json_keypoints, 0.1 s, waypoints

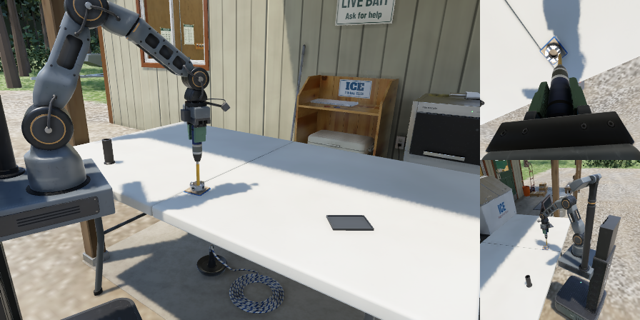R 474 -25 202, -1 1 -100, 0 -100 -1, 33. Base. Camera 25 -971 475, 52 79 -32, 84 -55 0
{"arm": {"points": [475.0, -25.9, 322.0, 473.9, 1.2, 202.2, 473.8, -51.5, 201.9]}, "base": [0.0, 0.0, 0.000]}

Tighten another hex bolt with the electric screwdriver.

{"arm": {"points": [474.2, -26.7, 318.9, 473.9, -14.9, 199.0, 473.9, -35.3, 198.8]}}
